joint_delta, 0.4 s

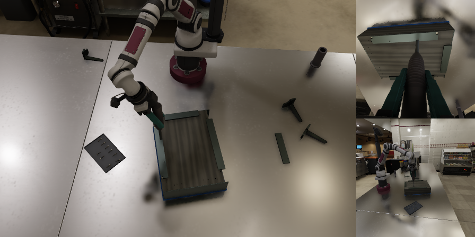R joints 22 33 79 -5 94 -151, 424 -70 221, -1 41 -91, -100 -7 -2, 32. Camera 981 36 1108, -54 -5 -84, -8 100 0

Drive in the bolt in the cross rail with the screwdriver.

R499507498497506501468
